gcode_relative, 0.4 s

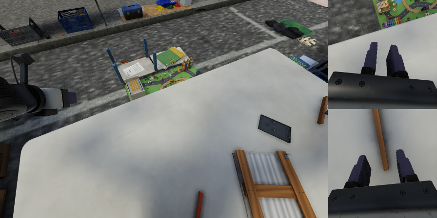R 451 -858 74, 39 -36 -85, -69 -73 0, 50. L 435 330 249, 57 0 -82, 0 -100 -1, 21. Base. Head 0 62. Camera 224 0 563, 47 0 -88, 0 -100 0

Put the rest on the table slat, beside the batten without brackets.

T1 G91 G1 X0.0 Y0.7 Z-19.5 A0.0 B0.2 C0.9 S39.1
